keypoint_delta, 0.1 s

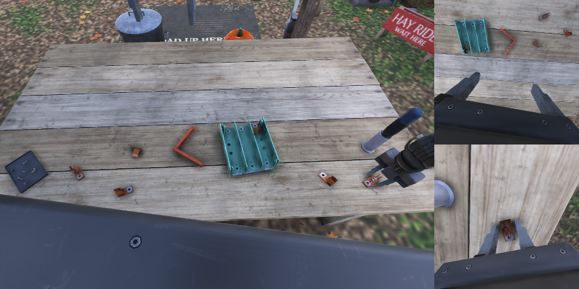R 563 662 244, 0 100 0, 45 0 -89, 36. L -116 236 465, 0 100 0, -99 0 12, 110. Base. Head 7 60. Camera 684, 0 87 50, 100 0 0

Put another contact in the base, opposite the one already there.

R500500500513501476488501524 L500500500 B500500500
